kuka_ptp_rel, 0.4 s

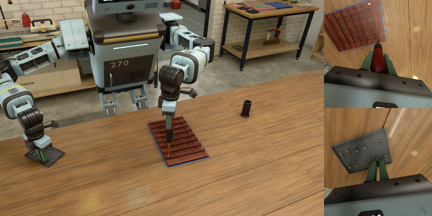R joints 67 79 -56 104 -103 77 -103, 420 -477 788, 0 0 -100, 79 61 0, 9. L joints 121 7 -90 63 -87 92 -64, 595 27 963, 0 0 -100, 87 -49 0, 30. Torso joints 400. Base. Camera 1350 -306 1604, -76 30 -57, 36 93 1

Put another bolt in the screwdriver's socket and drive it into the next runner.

R: GRIP(9.5)
L: PTP_REL {A1 -0.23, A2 0.00, A3 -0.11, A4 -0.05, A5 -0.15, A6 -0.23, A7 -0.06}
L: GRIP(0.3)
